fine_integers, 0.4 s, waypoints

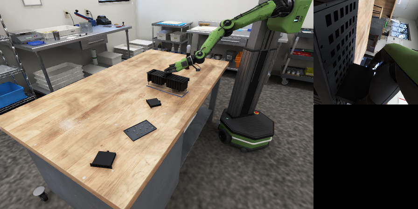R 45 -896 151, -70 -58 -41, 64 -77 1, 48, tips 14 4 125, 15 90 125, 6 45 63, -10 43 56. Base. Camera 1140 -1290 606, -81 22 -54, 27 96 0
4541,-89630,15057,22294,8007,-14304,4809,1446,444,12481,1498,9027,12536,633,4479,6268,-991,4300,5621,0,0,0

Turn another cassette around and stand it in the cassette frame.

4529,-89590,14021,22274,8009,-14307,3307,1562,3385,12256,1740,5888,12228,632,4499,6334,-989,4303,5613,2,0,1
